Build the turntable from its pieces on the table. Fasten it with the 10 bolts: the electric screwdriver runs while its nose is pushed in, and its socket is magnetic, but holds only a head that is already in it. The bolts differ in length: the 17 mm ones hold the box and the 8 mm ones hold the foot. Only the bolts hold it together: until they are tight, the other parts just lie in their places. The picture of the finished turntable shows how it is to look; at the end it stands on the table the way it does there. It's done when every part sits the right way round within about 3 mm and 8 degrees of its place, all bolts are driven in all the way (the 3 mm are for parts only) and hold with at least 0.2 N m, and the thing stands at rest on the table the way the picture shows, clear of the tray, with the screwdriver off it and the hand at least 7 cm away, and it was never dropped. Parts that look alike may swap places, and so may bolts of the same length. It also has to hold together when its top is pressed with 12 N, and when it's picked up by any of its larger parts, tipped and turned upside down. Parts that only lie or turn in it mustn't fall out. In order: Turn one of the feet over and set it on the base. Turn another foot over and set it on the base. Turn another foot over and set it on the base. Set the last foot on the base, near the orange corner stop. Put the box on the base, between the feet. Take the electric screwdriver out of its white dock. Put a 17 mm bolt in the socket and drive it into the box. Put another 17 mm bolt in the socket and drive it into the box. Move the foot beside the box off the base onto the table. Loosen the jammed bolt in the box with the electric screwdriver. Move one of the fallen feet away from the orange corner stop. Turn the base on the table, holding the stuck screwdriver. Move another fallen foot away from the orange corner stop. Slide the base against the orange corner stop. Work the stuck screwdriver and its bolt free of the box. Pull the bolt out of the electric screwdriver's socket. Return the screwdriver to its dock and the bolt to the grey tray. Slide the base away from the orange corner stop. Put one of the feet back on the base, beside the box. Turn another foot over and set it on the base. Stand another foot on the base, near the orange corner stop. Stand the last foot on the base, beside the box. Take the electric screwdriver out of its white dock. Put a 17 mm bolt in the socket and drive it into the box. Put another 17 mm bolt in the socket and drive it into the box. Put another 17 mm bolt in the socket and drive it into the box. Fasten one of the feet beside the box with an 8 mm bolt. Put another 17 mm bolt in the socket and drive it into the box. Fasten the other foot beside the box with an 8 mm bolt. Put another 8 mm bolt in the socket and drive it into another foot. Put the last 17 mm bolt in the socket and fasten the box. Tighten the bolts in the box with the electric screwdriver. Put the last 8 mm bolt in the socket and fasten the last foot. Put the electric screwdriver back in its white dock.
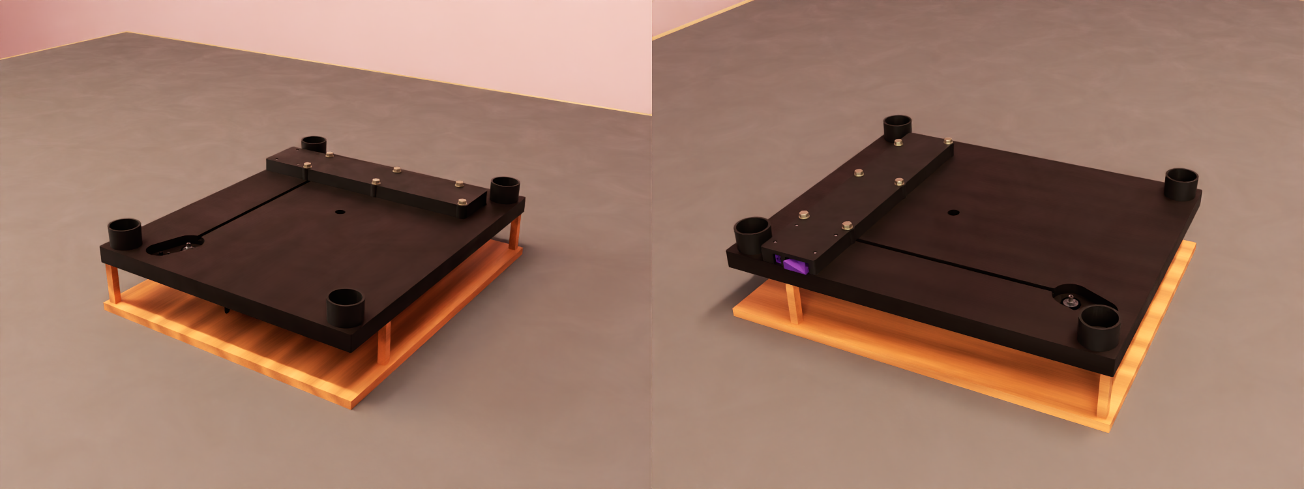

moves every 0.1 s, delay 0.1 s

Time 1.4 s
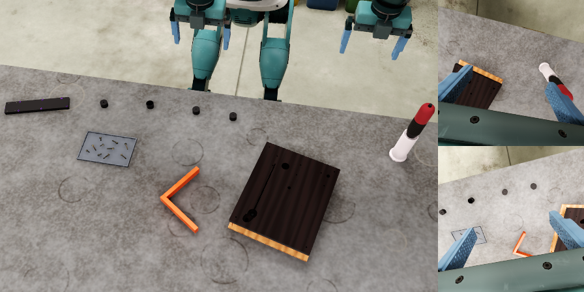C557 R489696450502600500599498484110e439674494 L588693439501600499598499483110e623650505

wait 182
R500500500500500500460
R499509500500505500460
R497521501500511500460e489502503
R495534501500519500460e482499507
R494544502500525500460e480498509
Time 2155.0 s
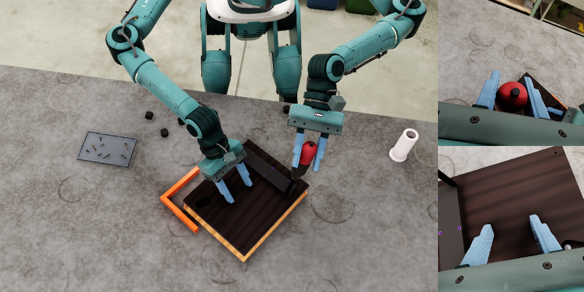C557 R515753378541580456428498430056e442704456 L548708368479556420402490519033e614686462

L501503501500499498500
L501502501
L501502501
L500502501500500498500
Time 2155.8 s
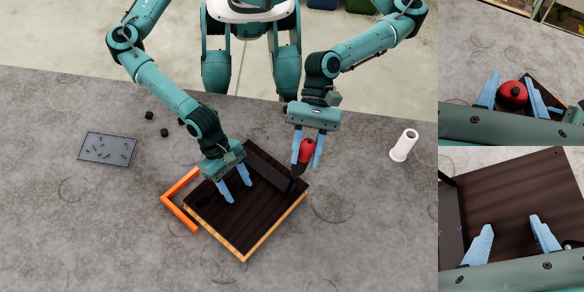C557 R515753378541580456428498430056e442704456 L548708369480554418402491518034e615686463

L500502500501500498500
hold
hold
hold
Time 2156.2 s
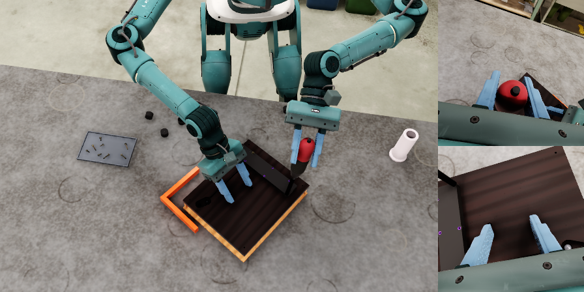C557 R515753378541580456428498430056e442704456 L548708369481554418402492518034e615686462

hold
hold
hold
hold
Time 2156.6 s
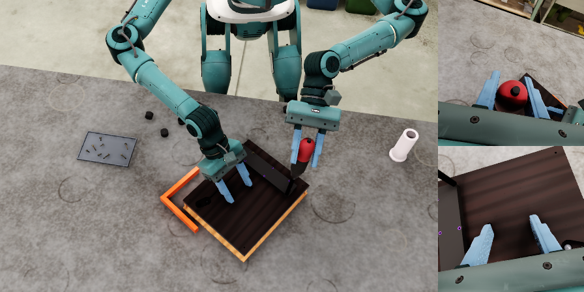C557 R515753378541580456428498430056e442704456 L548708369480553418402492518034e615686463

hold
hold
hold
hold
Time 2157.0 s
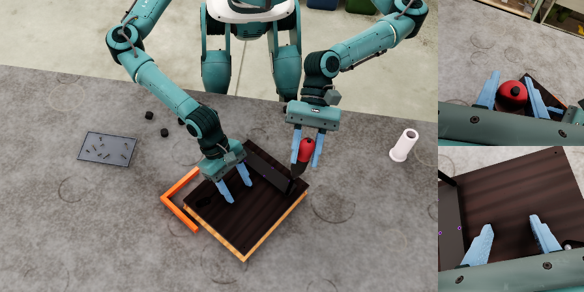C557 R515753378541580456428498430056e442704456 L548708369480553418402492518033e615686463

hold
hold
hold
hold
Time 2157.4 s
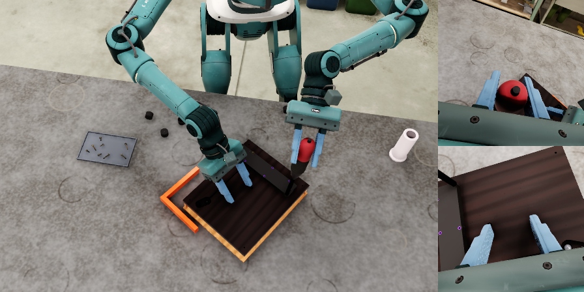C557 R515753378541580456428498430056e442704456 L548708369480553418402492518034e615686463

hold
hold
hold
hold
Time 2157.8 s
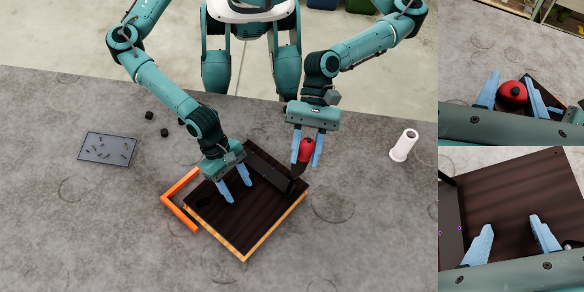C557 R515753378541580456428498430056e442704456 L548707369480553418402492518034e615686463

hold
hold
hold
hold
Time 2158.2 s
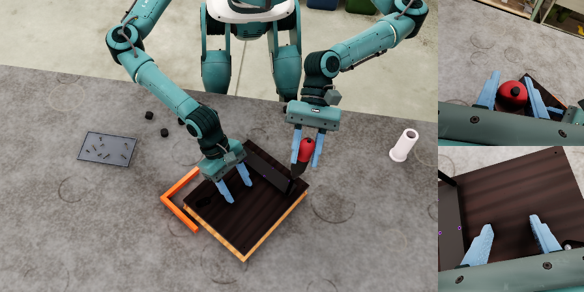C557 R515753378541580456428498430056e442704456 L548707369480553418402492518033e615686463

hold
hold
hold
hold
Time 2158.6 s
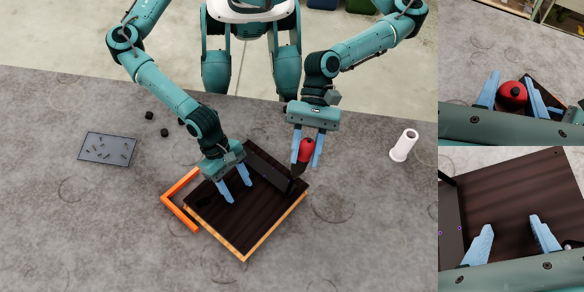C557 R515753378541580456428498430056e442704456 L548707369480553418402492518034e615686463

L500503499
L501502499
hold
hold
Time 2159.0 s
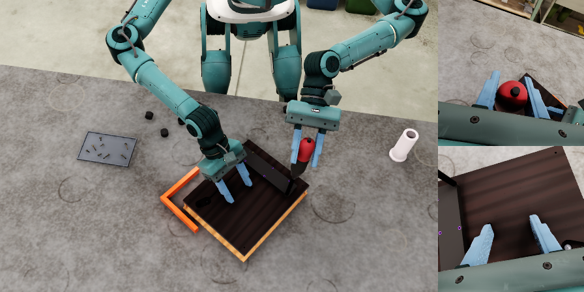C557 R515753378541580456428498430056e442704456 L548707369480553418402492518033e615686463

hold
hold
L500503499
hold
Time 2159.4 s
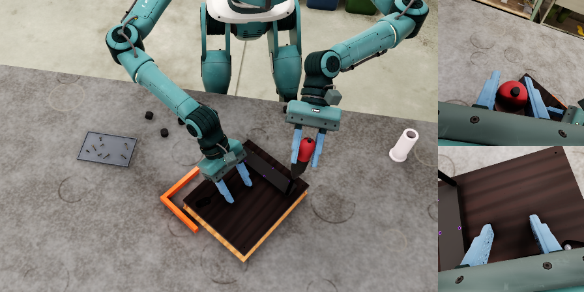C557 R515753378541580456428498430056e442704456 L548707369480553418402492518034e615686463

hold
hold
hold
hold
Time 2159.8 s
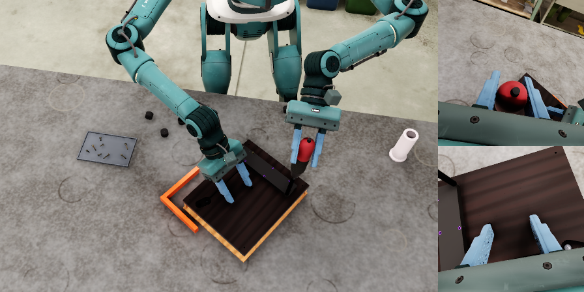C557 R515753378541580456428498430056e442704456 L548708369481554418402492518034e615686462

hold
hold
hold
hold
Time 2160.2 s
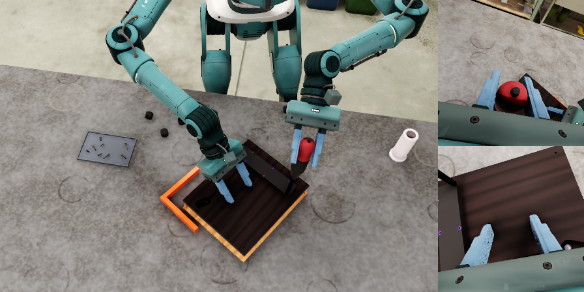C557 R515753378541580456428498430056e442704456 L548707369481553418402492518034e615686463

hold
hold
hold
hold
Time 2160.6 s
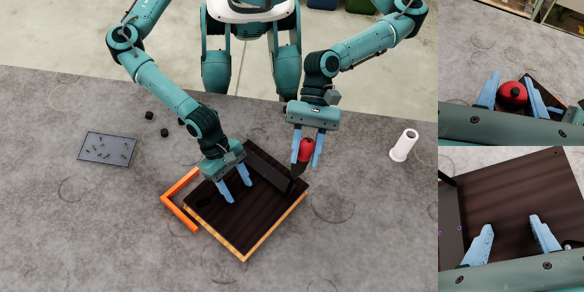C557 R515753378541580456428498430056e442704456 L548707370481554418402493518034e615686462

hold
hold
hold
L501503499
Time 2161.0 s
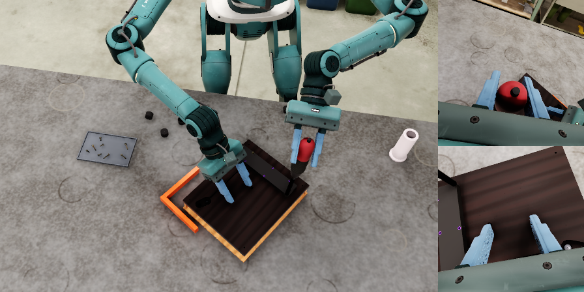C557 R515753378541580456428498430056e442704456 L548707369480553418402492518034e615686463

hold
hold
hold
hold
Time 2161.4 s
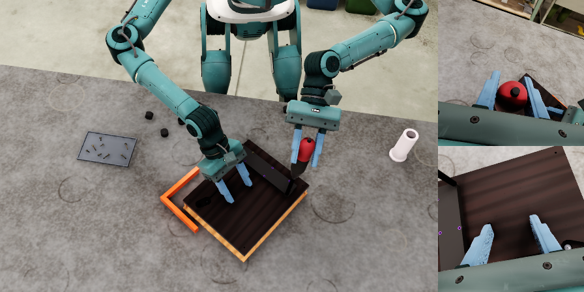C557 R515753378541580456428498430056e442704456 L548707369480553418402492519033e615686463

hold
hold
hold
hold
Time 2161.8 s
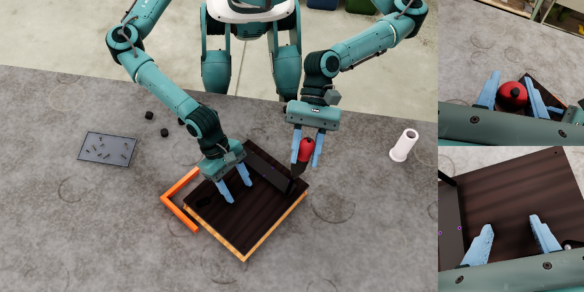C557 R515753378541580456428498430056e442704456 L548707369481554418402493518034e615686463

hold
hold
hold
hold
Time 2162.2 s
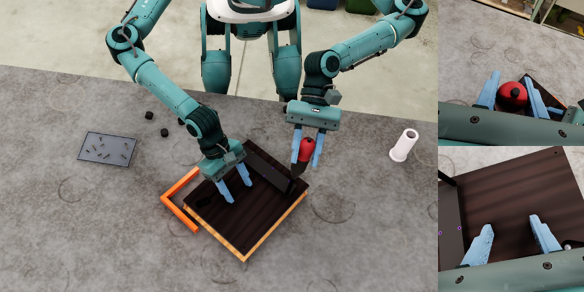C557 R515753378541580456428498430056e442704456 L548707369480553418402492518034e615686463

hold
hold
hold
hold
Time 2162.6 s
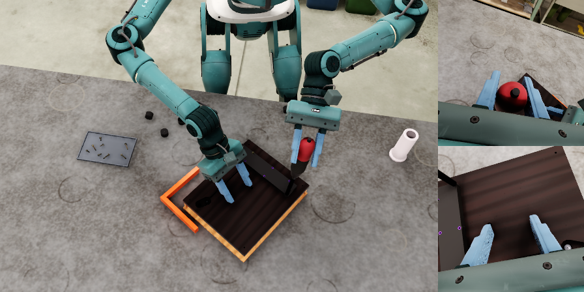C557 R515753378541580456428498430056e442704456 L548707369480553418402492518034e615686463

L500503499
hold
hold
hold
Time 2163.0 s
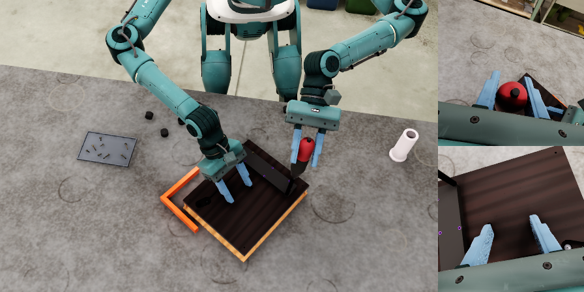C557 R515753378541580456428498430056e442704456 L548707369480554418402492518033e615686463

hold
hold
L501503499
L500503500
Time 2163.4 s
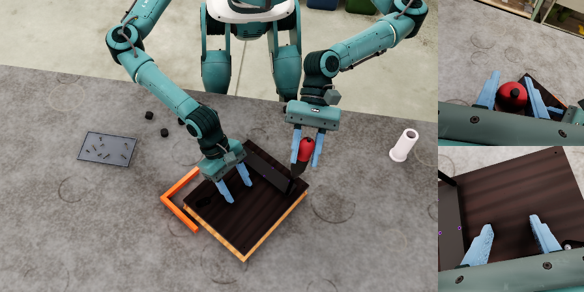C557 R515753378541580456428498430056e442704456 L548707369480553418402492518034e615686463

L498502501500500498500
L497502502500500497500
L497501502499499498500
L496501503499499497500
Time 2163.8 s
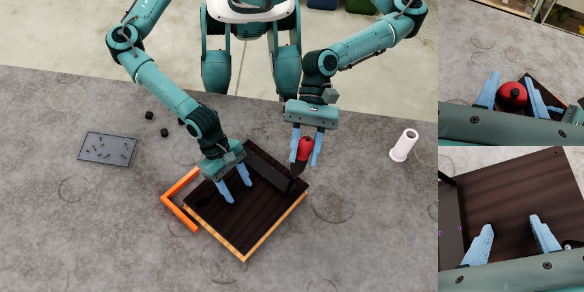C557 R515753378541580456428498430056e442704456 L547707370481552417402494518034e615686462

L494501503499500496500
L494502502
L495502502500500498500
L496502501501500498500
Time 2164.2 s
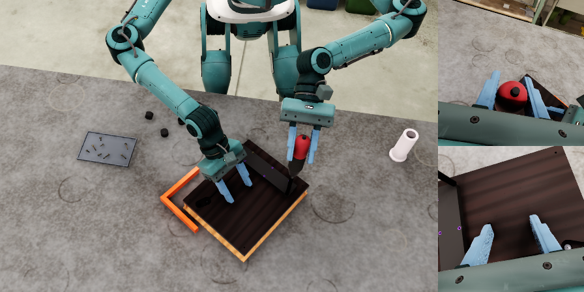C557 R515753378541580456428498430056e442704456 L546707371484551415402498518034e614686462

L496502500
L496502500502500499500
L496502501501500499500
L496503501
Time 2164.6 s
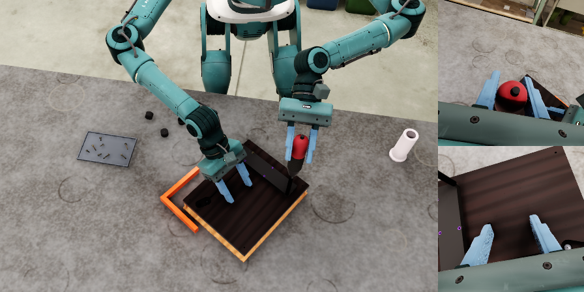C557 R515753378541580456428498430056e442704456 L545707371485550415402499517034e613686462

L496502501502500499500
L496502500
L496502500500501499500
L495503500501501499500
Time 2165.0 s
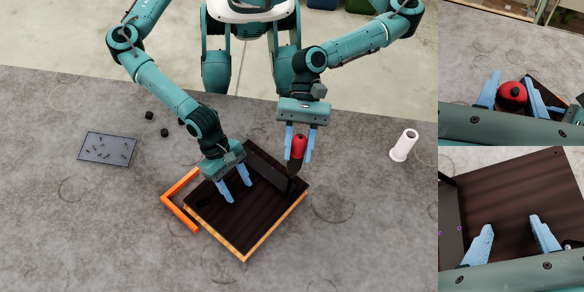C557 R515753378541580456428498430056e442704456 L544707371485550415402501517034e612685462

L495503500
L495503500502500499500
hold
hold
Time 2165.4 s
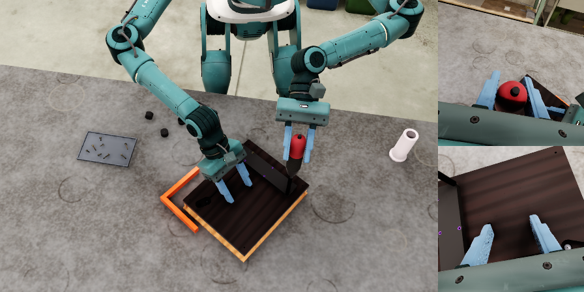C557 R515753378541580456428498430056e442704456 L544707371486550414402502518034e612685462

hold
L497503501
hold
hold
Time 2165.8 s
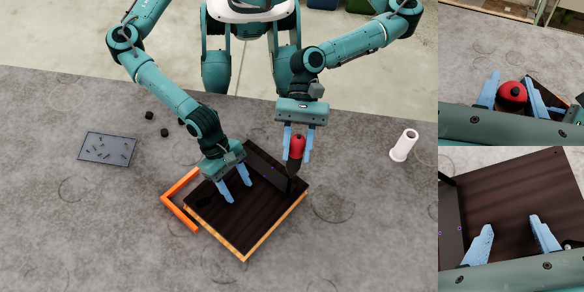C557 R515753378541580456428498430056e442704456 L544707371486550414402503518034e612685462

hold
L497503500
hold
hold
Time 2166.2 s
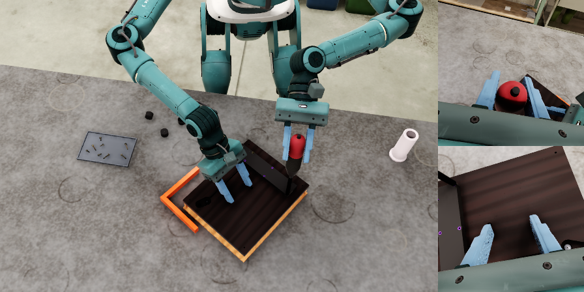C557 R515753378541580456428498430056e442704456 L544707371486550415402503518034e612685461

hold
hold
hold
hold
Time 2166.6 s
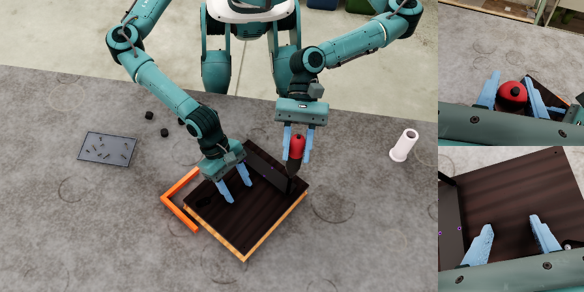C557 R515753378541580456428498430056e442704456 L544707371486550414402503518034e612685462

hold
hold
hold
hold
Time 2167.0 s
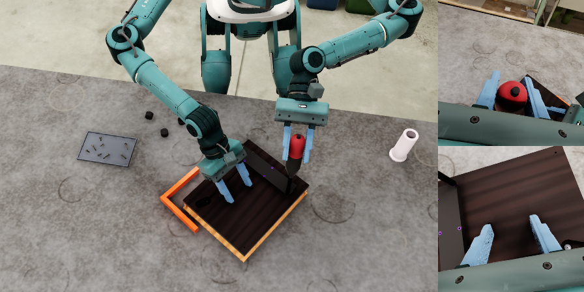C557 R515753378541580456428498430056e442704456 L544707371486550414402503518034e611685461

hold
hold
hold
L497502500
